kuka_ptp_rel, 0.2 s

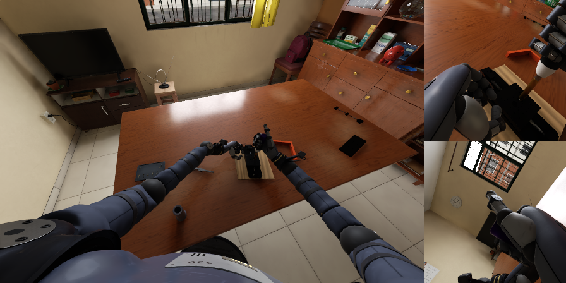R joints 28 30 -45 65 -4 49 141, 579 -97 205, -8 96 28, 99 5 11, 0, tips 68 96 77, 21 36 78, 5 33 71, -11 31 66, -28 39 72. L joints 33 5 -40 55 82 -36 -2, 588 -82 48, -21 -79 -57, -97 26 0, 3, tips 17 -34 106, 18 -60 108, 6 -43 74, -10 -41 66, -21 -39 60. Torso joints 748. Base. Head 9 50. Camera 125 13 695, 63 10 -77, 16 -99 0

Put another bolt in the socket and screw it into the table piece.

R: PTP_REL {A1 0.12, A2 -0.05, A3 -0.03, A4 -0.24, A5 -0.01, A6 0.14, A7 0.05}
L: GRIP(2.5)
